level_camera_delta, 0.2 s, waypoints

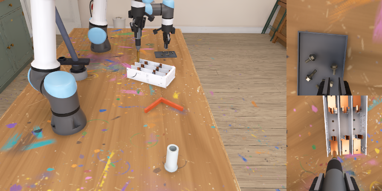R -28 441 1271, -1 100 2, -51 1 -86, 32. L 161 614 1529, 0 100 0, -16 0 99, 14. Camera 1437, 0 56 83, 100 0 0

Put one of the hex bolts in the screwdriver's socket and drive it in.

R500504500499500500490 L501500501499500500501
